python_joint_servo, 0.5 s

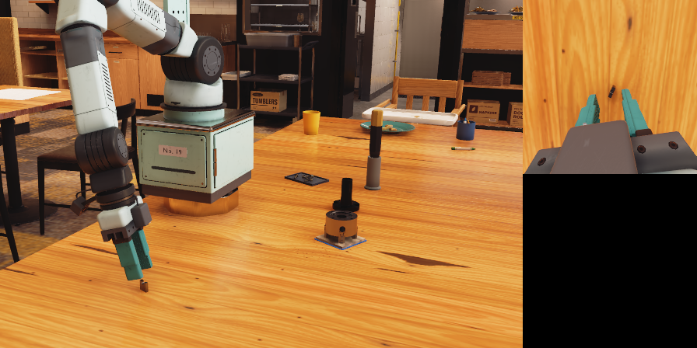R joints 100 60 25 105 -18 22 -81, 127 -479 43, 25 5 -97, 21 -98 0, 36. Camera 705 -1314 498, -36 89 -27, 93 38 1
arm.servo_j([1.750, 1.042, 0.435, 1.827, -0.322, 0.376, -1.417])
arm.gripper.move(0.036)

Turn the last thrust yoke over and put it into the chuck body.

arm.servo_j([1.791, 1.048, 0.443, 1.877, -0.247, 0.265, -1.334])
arm.gripper.move(0.030)
